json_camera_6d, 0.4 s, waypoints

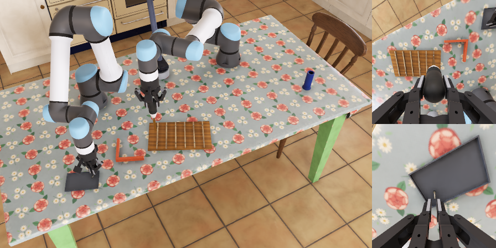R -419 202 1650, 1 69 73, -93 -26 26, 10. L -146 -90 1580, 1 69 73, -100 3 -1, 36. Camera 2151, -1 -68 -73
{"right": {"position": [-0.419, 0.202, 1.650], "rotation": [-0.370, 0.678, -0.635, -0.929, -0.261, 0.263], "gripper": 0.010}, "left": {"position": [-0.146, -0.090, 1.580], "rotation": [0.026, 0.725, -0.688, -1.000, 0.027, -0.009], "gripper": 0.036}}

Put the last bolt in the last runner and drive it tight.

{"right": {"position": [-0.418, 0.199, 1.646], "rotation": [-0.378, 0.677, -0.631, -0.926, -0.271, 0.265], "gripper": 0.010}, "left": {"position": [-0.146, -0.091, 1.579], "rotation": [0.026, 0.725, -0.689, -1.000, 0.027, -0.009], "gripper": 0.027}}
